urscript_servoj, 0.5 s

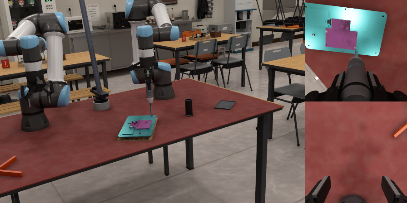R joints -28 -27 128 101 90 -28, 378 -437 985, 0 -1 -100, 0 -100 1, 81. L joints 24 3 107 110 90 -96, 455 98 978, 1 1 -100, -87 50 -1, 36. Camera 1955 -729 1427, -83 47 -30, 51 86 -6
servoj([-0.4800, -0.4747, 2.2382, 1.7613, 1.5764, -0.4811]) # right
rq_move(14) # right
servoj([0.4226, 0.0495, 1.8590, 1.9132, 1.5791, -1.6722]) # left
rq_move(146) # left

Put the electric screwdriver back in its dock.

servoj([0.2086, -0.1243, 1.8893, 1.7721, 1.5760, -1.8850]) # left
rq_move(176) # left
